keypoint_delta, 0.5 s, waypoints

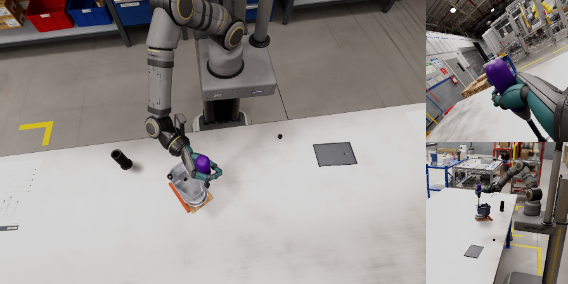R -8 596 224, 97 19 -12, -12 -2 -99, 0, tips 14 46 100, 18 53 102, 3 39 102. Base. Camera 870, -4 89 46, 100 4 0

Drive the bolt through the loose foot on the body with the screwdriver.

R500504500501500501501500501t502523486i499489496m501493497 B500500500
